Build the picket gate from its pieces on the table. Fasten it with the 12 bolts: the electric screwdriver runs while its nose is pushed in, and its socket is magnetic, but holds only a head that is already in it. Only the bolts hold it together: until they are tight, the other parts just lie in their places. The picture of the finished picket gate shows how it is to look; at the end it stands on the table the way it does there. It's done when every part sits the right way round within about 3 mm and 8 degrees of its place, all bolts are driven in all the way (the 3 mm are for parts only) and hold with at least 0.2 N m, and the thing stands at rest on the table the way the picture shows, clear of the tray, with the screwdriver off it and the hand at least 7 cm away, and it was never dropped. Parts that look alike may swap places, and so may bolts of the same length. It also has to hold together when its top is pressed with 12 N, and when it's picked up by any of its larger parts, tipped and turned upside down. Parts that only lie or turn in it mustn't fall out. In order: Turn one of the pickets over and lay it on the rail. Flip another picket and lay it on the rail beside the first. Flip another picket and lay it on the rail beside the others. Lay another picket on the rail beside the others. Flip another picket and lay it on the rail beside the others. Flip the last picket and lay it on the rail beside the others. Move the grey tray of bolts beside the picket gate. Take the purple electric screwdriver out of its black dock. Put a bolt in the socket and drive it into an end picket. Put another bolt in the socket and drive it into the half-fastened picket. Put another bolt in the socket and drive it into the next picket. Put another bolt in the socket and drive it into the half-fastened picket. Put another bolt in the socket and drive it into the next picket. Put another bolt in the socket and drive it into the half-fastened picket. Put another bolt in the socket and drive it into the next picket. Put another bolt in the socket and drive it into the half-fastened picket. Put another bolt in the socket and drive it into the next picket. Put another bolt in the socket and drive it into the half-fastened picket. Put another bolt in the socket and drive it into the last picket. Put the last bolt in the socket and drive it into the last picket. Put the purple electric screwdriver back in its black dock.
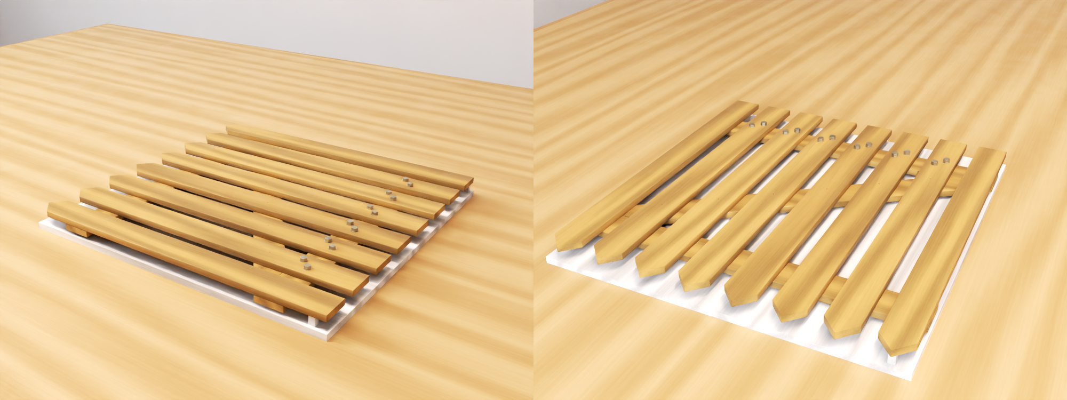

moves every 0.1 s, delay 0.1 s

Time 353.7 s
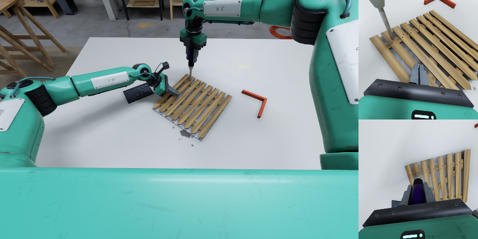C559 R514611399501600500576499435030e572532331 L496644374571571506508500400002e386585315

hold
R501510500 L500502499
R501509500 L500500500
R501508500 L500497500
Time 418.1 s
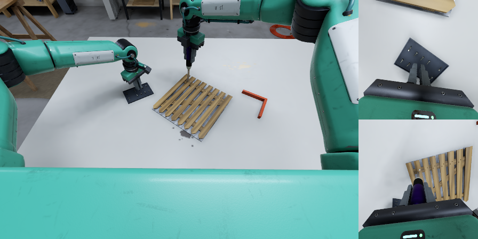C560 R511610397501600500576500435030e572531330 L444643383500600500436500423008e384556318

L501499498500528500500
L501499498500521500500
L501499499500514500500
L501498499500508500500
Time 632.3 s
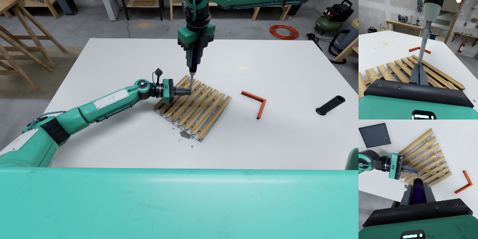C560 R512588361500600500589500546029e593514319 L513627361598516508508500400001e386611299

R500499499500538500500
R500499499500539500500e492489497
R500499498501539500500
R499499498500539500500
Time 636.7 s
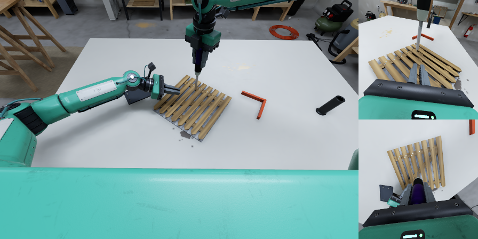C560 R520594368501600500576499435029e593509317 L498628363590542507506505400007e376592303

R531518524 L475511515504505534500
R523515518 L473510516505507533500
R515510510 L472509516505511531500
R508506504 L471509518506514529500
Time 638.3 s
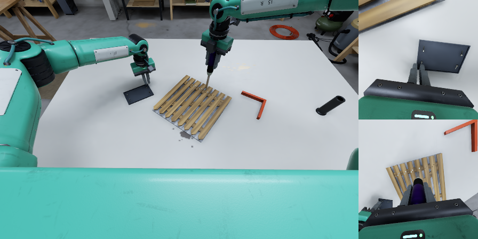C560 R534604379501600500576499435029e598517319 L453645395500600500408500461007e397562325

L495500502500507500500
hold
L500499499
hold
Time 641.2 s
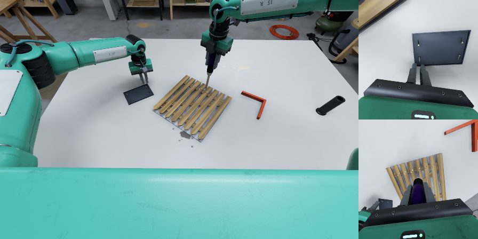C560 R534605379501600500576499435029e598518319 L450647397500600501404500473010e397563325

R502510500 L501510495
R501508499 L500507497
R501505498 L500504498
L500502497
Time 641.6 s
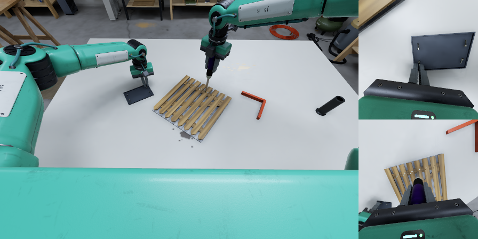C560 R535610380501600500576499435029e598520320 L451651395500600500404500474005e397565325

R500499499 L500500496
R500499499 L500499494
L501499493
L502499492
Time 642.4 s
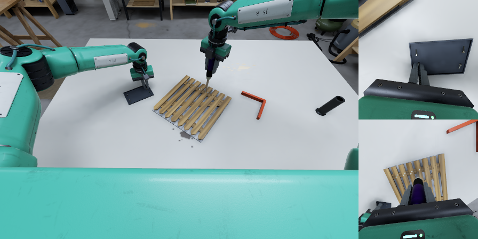C560 R535611380501600500576500435029e598521320 L451652391500600500404500474005e395564324

L501499493
L502499494
L501499495500500500506
hold
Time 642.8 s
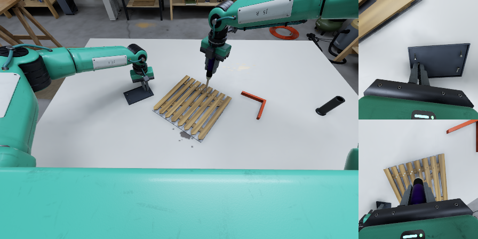C560 R535611380501600500576499435029e598521320 L452652389500600500404500474005e393564323

L500499499500497500500
L500499500500491500500
L500500501500487500500
L499500500500489500500
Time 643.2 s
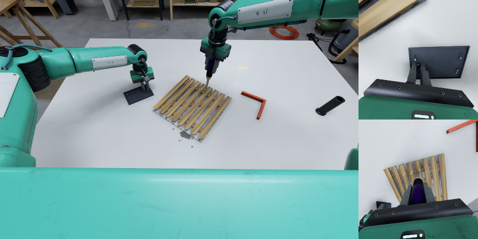C560 R535611380501600500576499435029e598521320 L452652388500600500405500468011e393564323

L499501500500493500500
L499502499
L500502499
hold
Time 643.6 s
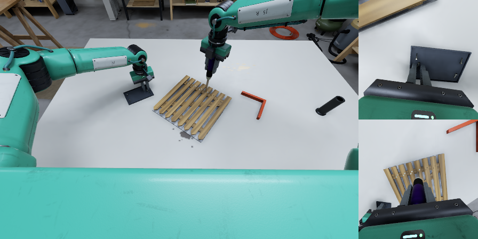C560 R535611380501600500576499435029e598521320 L452653389500600500409500458011e393565323

hold
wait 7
L500501499500500500496
L500500499
R500500499 L500500499500500500495
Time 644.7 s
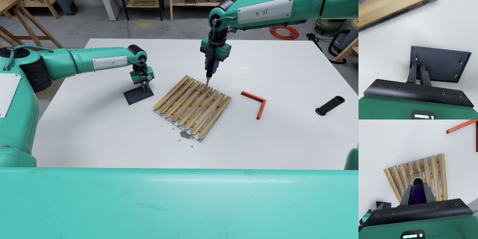C560 R535611380501600500576500435029e597521320 L451653389500600500409500457004e393565323

R500501499
R500502499
R500501499
R500501499
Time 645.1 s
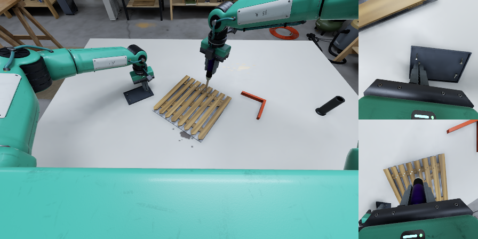C560 R535612380501600500576499435029e597521320 L451653389500600500410500457002e393565323

L500497499
L500492499
L501486500
L501481500
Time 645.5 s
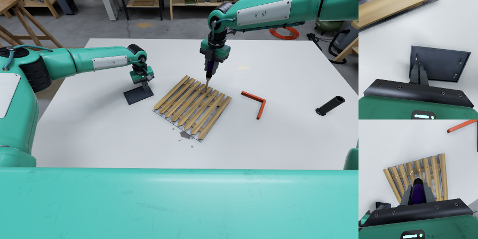C560 R534613380501600500576499435029e597522321 L452652389500600500410500457002e393564323

L501485499
hold
hold
hold
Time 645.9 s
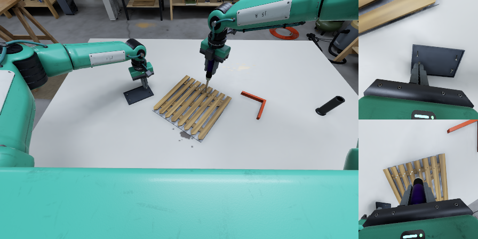C560 R535613380501600500576499435029e597521321 L452647389500600500410500457002e392562323

L500499499
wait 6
L501499498
L506498496500499497500
L513498493499498492500
L524498487497496485500
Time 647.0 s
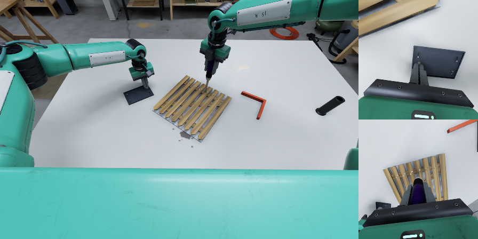C560 R534613380501600500576499435029e597521320 L453647388503600500410503457002e392562323

L534497482495494479500
L544496477493492475500
L549495474492490474500e492522492
L553494472490487475500
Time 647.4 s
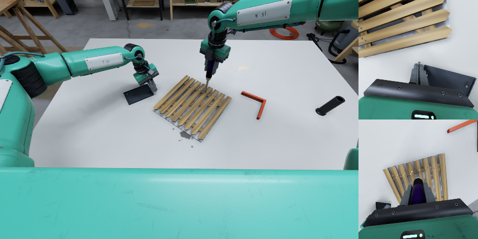C560 R535613380501600500576499435029e597521321 L469646381533594494419525447002e388568320

L555494473488485478500
L554495472486484482500
L553495471485483486500
L551494472483481490500e513511505
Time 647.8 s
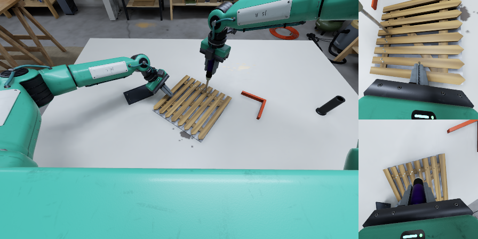C560 R535612380501600500576499435029e597521320 L491643370560579489442534426002e388577318

L549494473481480494500
L546496475480480498500
L543499477481481501500
L532503482485484502500
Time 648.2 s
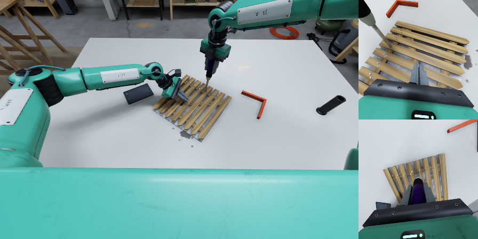C560 R534612380501600500576500435029e597521320 L511641359569571487468514406002e394579321

L522505487489488502500
L511505492494493501500
L504504496
hold
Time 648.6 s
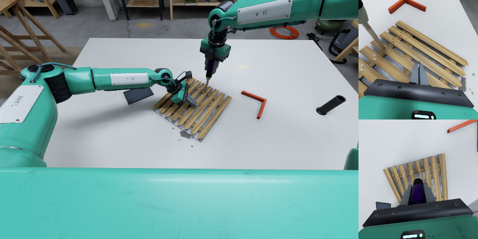C560 R534612380501600500576500435029e597521320 L519644355569571488482500402002e400578324

L500500499
hold
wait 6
R500500499 L499500499
R501502498 L499502499
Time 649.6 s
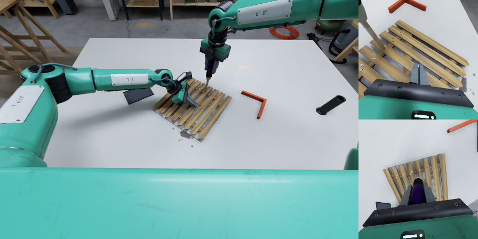C560 R534612380501600500576500435029e597521320 L519644355569571488482500402002e400578324

R501503498 L500504499
R500505498 L501505500
R500506499 L501504500
R500506499 L500503500
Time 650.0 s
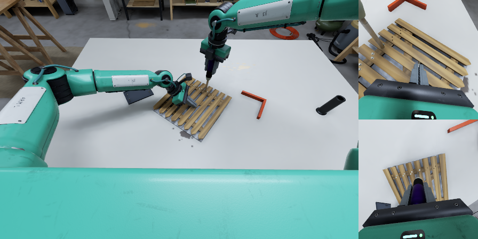C560 R534612380501600501576500435029e598521321 L519646355570571488482500402002e401579324

R501506499
R501506499 L500504499
R501506499
hold
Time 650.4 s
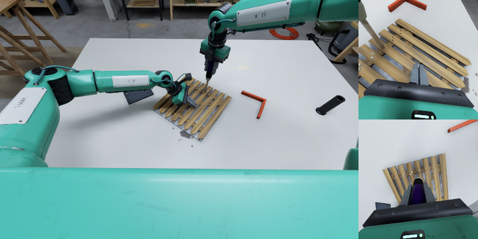C559 R535613380501600500576500435029e597522321 L520646355570570488482501402002e401580324

hold
hold
hold
hold
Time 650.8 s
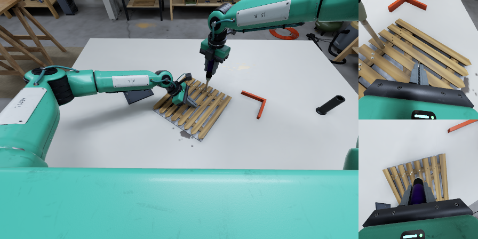C559 R535613380501600500576500435029e597522322 L520646355570570488482500402002e401580324

hold
hold
R501506499
hold
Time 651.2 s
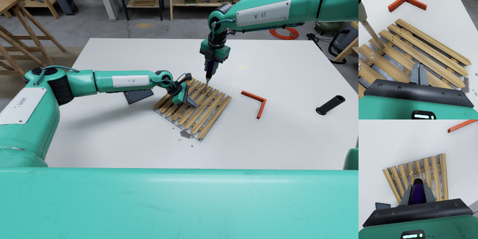C560 R535613380501600500576500435029e597522322 L520646355570570488482500402002e401580324

hold
hold
hold
hold
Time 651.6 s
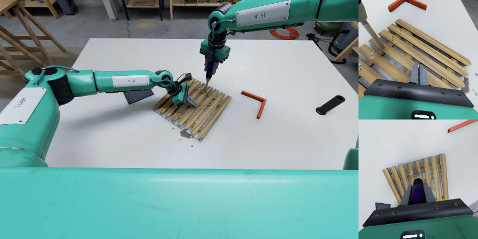C559 R535613380501600500576500435029e597522322 L520646355570570488482500402002e401580324

hold
hold
hold
hold
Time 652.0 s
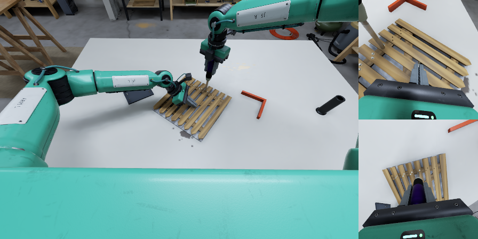C560 R535613380501600500576500435029e597522322 L520646355570570488482500402002e401580324

R501505499
hold
R501505499
hold
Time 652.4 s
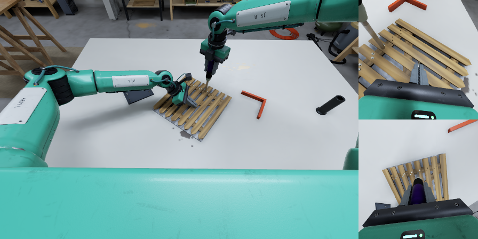C560 R535613380500600500576500435029e597522322 L520646355570570488482500402002e401580324

hold
R501505499
hold
hold
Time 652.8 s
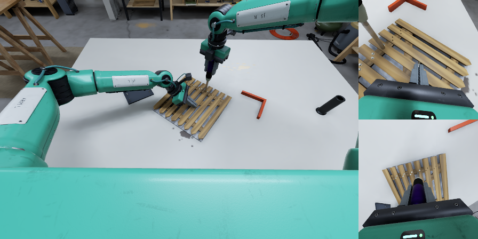C560 R535614380500600500576500435029e597523322 L520646355570570488482500402002e401580324

hold
R501505499
hold
hold
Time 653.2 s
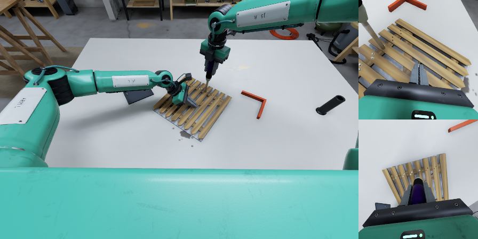C560 R535614380500600500576500435029e597523322 L520646355570570488482500402002e401580324

R500505499
hold
hold
R501505499
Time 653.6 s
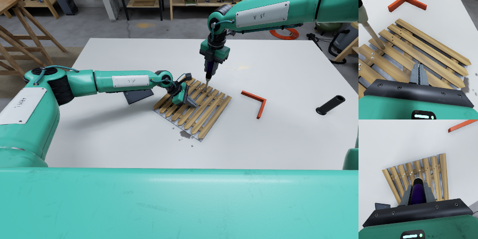C560 R535614380501600500576499435029e597523322 L520646355570570488482500402002e401580324

hold
hold
hold
hold
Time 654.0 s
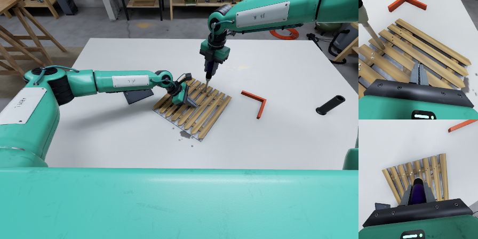C560 R535614381501600500576500435029e597523322 L520646355570570488482500402002e401580324

hold
hold
hold
hold
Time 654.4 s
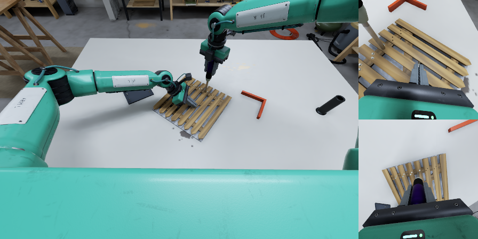C560 R535614381501600500576500435029e597523322 L520646355570570488482500402002e401580324

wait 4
R500503499500498500500
R500501499500497500500
R500499499500496500500
R501498498500496500500e499498500
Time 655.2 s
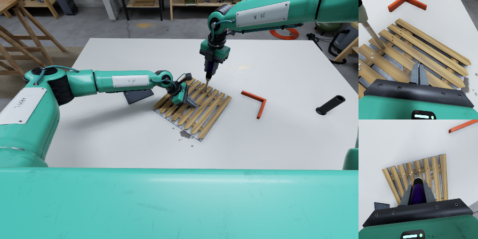C560 R535614380501600500578499437029e597523322 L520646355570570488482500402002e401580324

R501497498500497500500
R500494498500498500500
R500489499
R500485499
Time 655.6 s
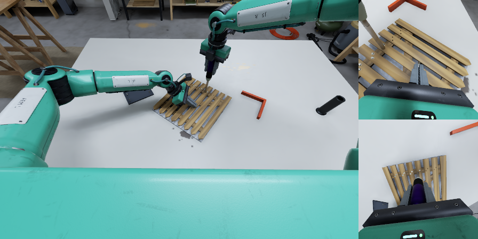C560 R535613380500600500580500440029e598522321 L520646355570570487482500402002e401580324

R500486499
R500490499
hold
hold
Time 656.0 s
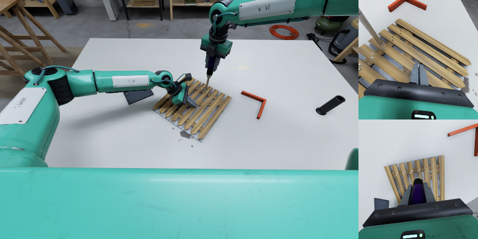C560 R535608380501600500580500441029e598519320 L520646355570570488482500402002e401580324

hold
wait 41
R499497498500499500500 L499503499
R497495497500495500500 L499501499
R493490494500489500500 L498496500500499499500
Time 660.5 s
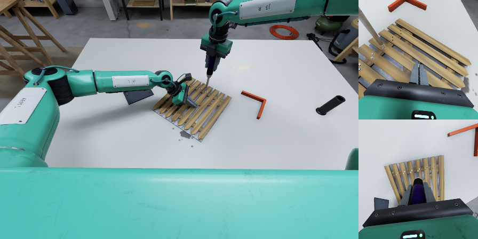C560 R534608379501600500581499442029e598519320 L519646355570570487482500402002e401580324

R488484490500481500500 L497490501500497495500
R484478486501474500500 L496483502501495489500
R481475483501468500500 L494478503501492483500
R481473481500466500500 L492475505500490479500
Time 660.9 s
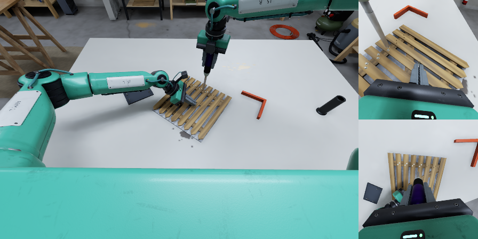C560 R529601375500600501595500469029e598517318 L518641356577563492487502401002e396582321

R480473481500465500500e495493499 L492474507499490475500
R479473481500464500500 L491476508499490474500
R479474481500464500500 L491478508498491476500
R480476482499466500500 L492482506498494481500
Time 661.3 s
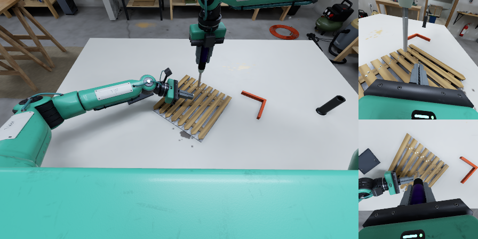C560 R521590368500600501598499520029e597514317 L515632359594534503503503400002e386597309

R482479484499469500500 L495487504499496486500
R485486486500475500500 L498492502500498492500
R490495490500482501500e495500502 L500496500500499496500
R494502493500489500500
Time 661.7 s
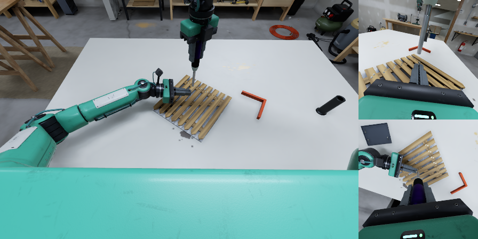C560 R514583362500600500581500558029e595512318 L513627361598517508508500400002e385609300

R498505497500495500500
R499505498 L500499499
hold
hold
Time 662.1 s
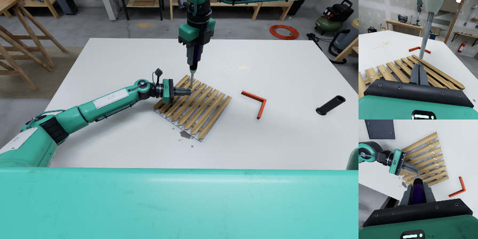C560 R512586361500600500577500564029e594513318 L513627361598516508508500400002e385610299

hold
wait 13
R500501499
R500503500
R500505500
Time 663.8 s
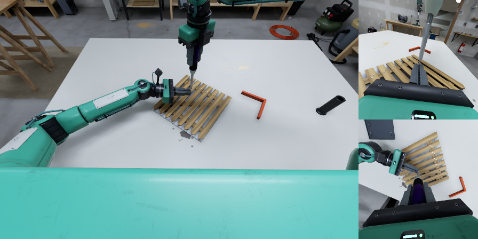C560 R512586361500600500577500564029e594513319 L513627361598516508508500400002e385610300

R500505500
R500503499
R500501498
hold
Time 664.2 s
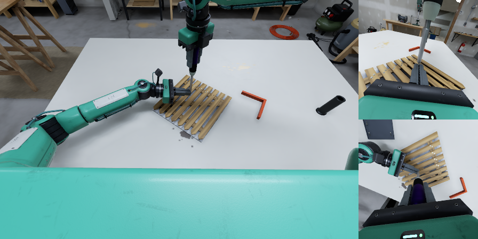C560 R512588361500600500577500564029e593514319 L512627361598517508508500400002e385610299

hold
hold
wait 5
R500499499500502500500
R500499498500505500500
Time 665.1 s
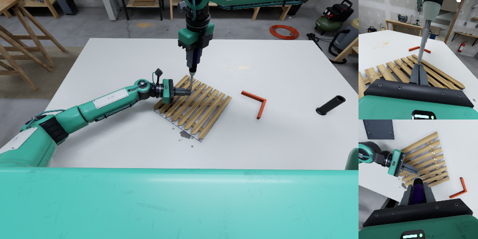C560 R512588361500600501577500564029e593514319 L512627361598517508508500400002e385609300

R500499498500516500500
R500499498500528500500
R500499499500536500500
R499498499500539501500e493490498 L500499499
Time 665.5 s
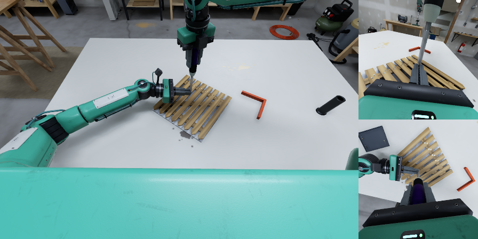C560 R512589361501600500592499539029e593513319 L513627361598516508508500400002e385610300

R499498499500541500500
R499498499501541500500
R500498499501541500500
R500498499501541501500
